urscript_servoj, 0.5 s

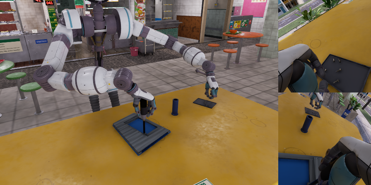R joints 75 27 -65 88 78 -66 -31, 712 37 915, -1 -3 -100, 17 98 -3, 24, tips 20 31 152, 34 72 153, 9 77 154. L joints 4 67 0 81 95 -41 -30, 556 678 790, 0 -12 -99, -99 17 -2, 0, tips 24 -43 133, 27 -73 135, 8 -54 93. Torso joints 519. Base. Camera 1529 -368 1458, -83 38 -42, 43 90 -3
servoj([1.3055, 0.4773, -1.1336, 1.5287, 1.3701, -1.1504, -0.5358]) # right
rq_move(204) # right
set_thumb([0.020, 0.031, 0.152]) # right
set_index([0.034, 0.072, 0.153]) # right
set_middle([0.009, 0.077, 0.154]) # right
servoj([0.0719, 1.1743, -0.0002, 1.4219, 1.6533, -0.7132, -0.5242]) # left
rq_move(254) # left
set_thumb([0.024, -0.043, 0.133]) # left
set_index([0.027, -0.073, 0.135]) # left
set_middle([0.008, -0.054, 0.093]) # left
set_torso([0.519])
set_base([0.000, 0.000, 0.0000])

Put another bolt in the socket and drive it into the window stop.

servoj([1.3117, 0.4797, -1.1450, 1.5262, 1.3757, -1.1419, -0.5367]) # right
rq_move(236) # right
set_thumb([0.024, 0.061, 0.143]) # right
set_index([0.031, 0.058, 0.148]) # right
set_middle([0.008, 0.061, 0.147]) # right
rq_move(255) # left
set_thumb([0.024, -0.043, 0.134]) # left
set_middle([0.008, -0.055, 0.093]) # left
set_base([0.000, 0.000, -0.0002])
